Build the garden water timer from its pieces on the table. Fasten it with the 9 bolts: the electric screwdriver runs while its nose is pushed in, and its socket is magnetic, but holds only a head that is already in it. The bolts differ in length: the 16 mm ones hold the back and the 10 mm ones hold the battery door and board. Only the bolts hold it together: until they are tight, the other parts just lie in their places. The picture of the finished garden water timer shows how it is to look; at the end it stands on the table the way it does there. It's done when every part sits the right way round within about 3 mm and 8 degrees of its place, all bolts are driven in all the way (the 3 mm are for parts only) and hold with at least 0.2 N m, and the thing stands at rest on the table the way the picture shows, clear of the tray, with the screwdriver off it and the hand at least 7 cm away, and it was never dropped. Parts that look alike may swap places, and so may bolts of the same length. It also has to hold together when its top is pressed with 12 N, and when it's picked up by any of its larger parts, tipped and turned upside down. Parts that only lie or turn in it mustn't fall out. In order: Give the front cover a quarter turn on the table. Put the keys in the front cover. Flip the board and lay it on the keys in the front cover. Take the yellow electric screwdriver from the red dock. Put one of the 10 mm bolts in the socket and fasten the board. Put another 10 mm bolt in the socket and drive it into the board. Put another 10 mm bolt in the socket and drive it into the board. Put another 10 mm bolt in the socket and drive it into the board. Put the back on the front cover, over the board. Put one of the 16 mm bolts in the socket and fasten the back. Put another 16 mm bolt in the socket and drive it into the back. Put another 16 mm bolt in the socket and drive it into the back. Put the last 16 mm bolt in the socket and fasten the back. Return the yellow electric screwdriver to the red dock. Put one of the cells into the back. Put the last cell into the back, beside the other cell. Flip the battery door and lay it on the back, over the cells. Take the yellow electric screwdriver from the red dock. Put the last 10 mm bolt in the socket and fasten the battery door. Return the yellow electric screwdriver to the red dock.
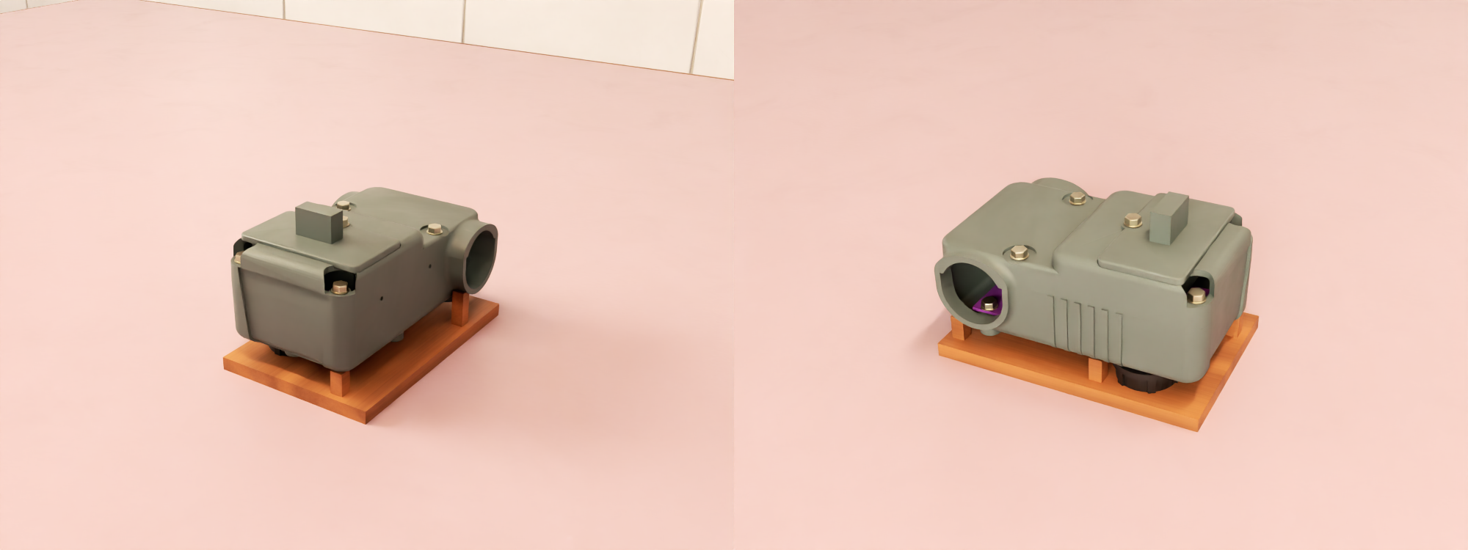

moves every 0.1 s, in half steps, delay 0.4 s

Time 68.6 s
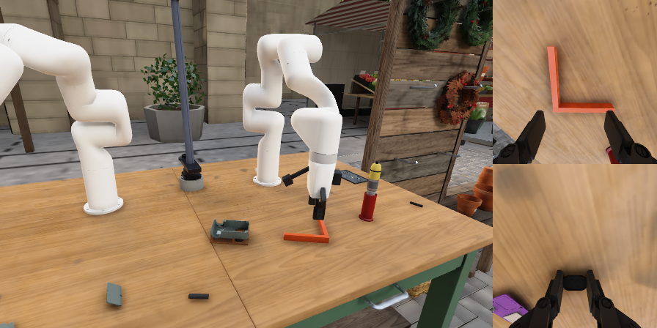C520 R342619344500600500509500400033e385498419 L556602430500600500508500600080e529483513

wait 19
R500498500
R500486500
R502470501
R516458509500502500500
R536456522501504498500
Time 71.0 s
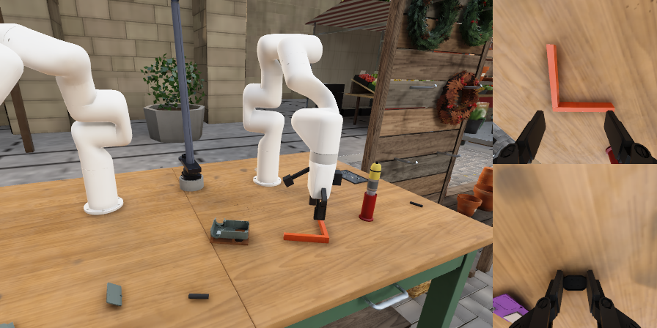C520 R342619344500600500509500400033e385498419 L557602430500600500508500600080e529483513

R561462535500506500500
R580472547502508501500e515464567
R594480549502508501500
R595482547502510501500
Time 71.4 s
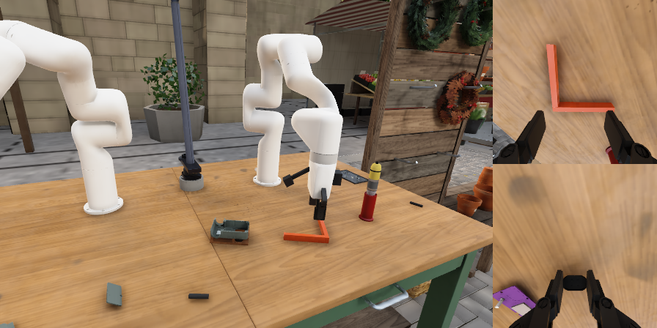C520 R343613344500600500508500400033e385495423 L557602430500600500508500600080e529483513

R593486548502514501500
R597488552501514498500
R595488553500516500500
R591486552500518500500
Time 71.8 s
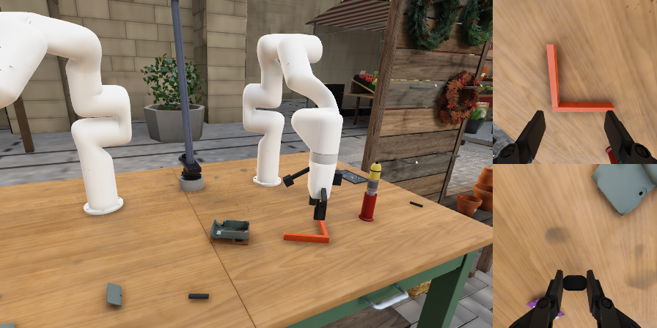C520 R359607353500600500503500400033e386487437 L557602430500600500508500600080e529483513

R594484549501518498500
R596484545501520498500
R596490545502522501500
R596496550502524501500
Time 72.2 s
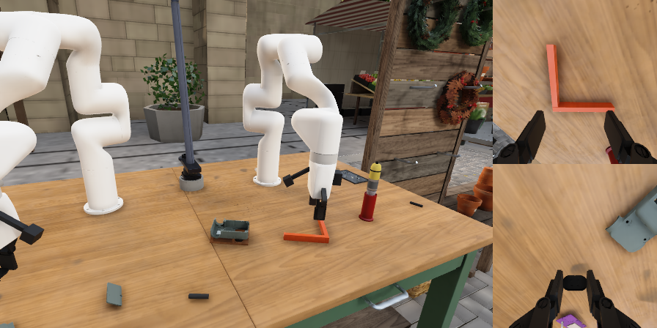C520 R379604364500600500492500400033e380483451 L557602430500600500508500600080e529483513

R597498554501526498500
R592496554501526498500
R594494555501528498500
R593494548500530500500
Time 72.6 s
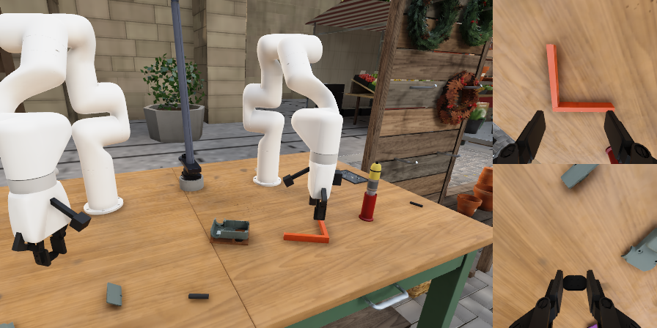C520 R399601374500600500477500403033e374481458 L557602430500600500508500600080e529483513

R592496545500532500500
R592496545500532500500
R591496547501534498500
R593498548500534500500
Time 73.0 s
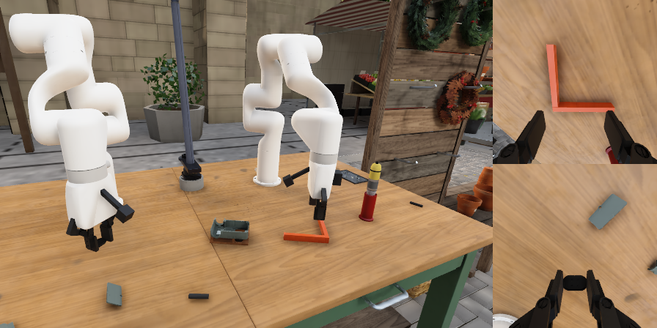C520 R419600386500600500459500409033e373481461 L557602430500600500508500600080e529483513

R593500548500536500500
R590500545501538498500
R590502549501542498500
R591502552500542500500
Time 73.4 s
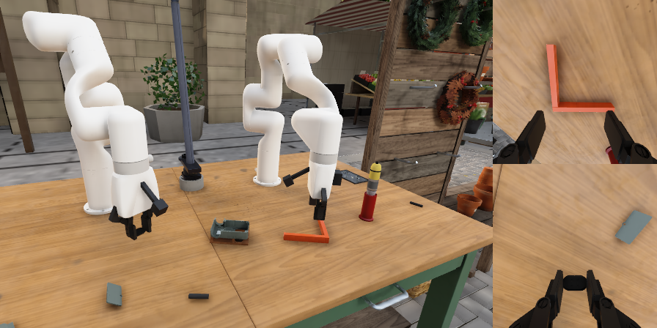C520 R439599396500600500438500422033e378481461 L557602430500600500508500600080e529483513

R592506550500542500500
R594510549501544498500
R593508548500546500500
R594506551500548500500
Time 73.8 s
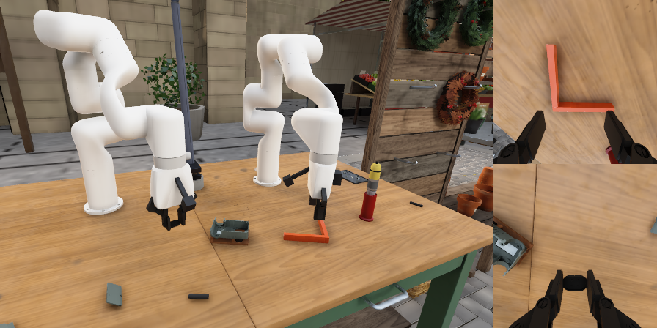C520 R458599407500600500418500443033e386482459 L557602430500600500508500600080e529483513

R584504549498546499500e551516507
R576504545498544499500
R559502534499532497500
R540502523501522498500
